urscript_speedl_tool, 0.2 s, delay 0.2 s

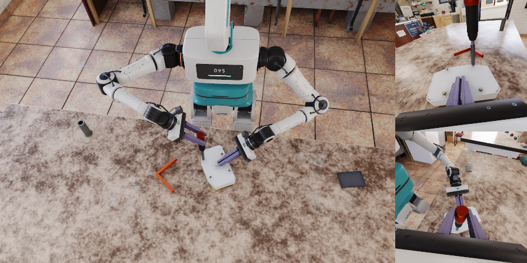R -61 1151 695, 72 69 -5, -8 1 -100, 34. L 13 1343 672, -81 52 -27, -32 0 95, 4. Base. Camera 2176, -6 84 54, 100 7 0

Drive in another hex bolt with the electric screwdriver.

speedl(in_tool([-0.011, 0.001, 0.014, 0.00, 0.00, 0.00]), a=5) # right
rq_move(206) # right
speedl(in_tool([0.000, 0.000, 0.000, 0.00, 0.00, 0.00]), a=5) # left
rq_move(241) # left
set_base([0.000, 0.000, 0.00])
